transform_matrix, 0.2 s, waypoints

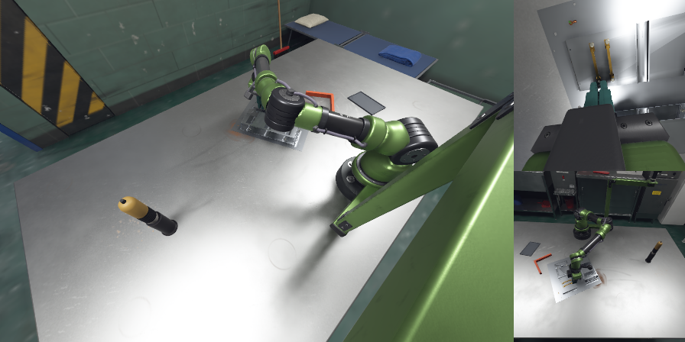R 512 1 30, 11 -16 -98, -90 -44 -3, 6. Camera 31 455 531, 39 -35 -85, -66 -75 0
matrix: 0.432 -0.895 0.109 0.512 -0.882 -0.444 -0.156 0.001 0.188 -0.029 -0.982 0.030; gripper: 0.006

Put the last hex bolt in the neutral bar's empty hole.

matrix: 0.432 -0.895 0.109 0.511 -0.882 -0.444 -0.157 0.000 0.189 -0.028 -0.982 0.027; gripper: 0.003
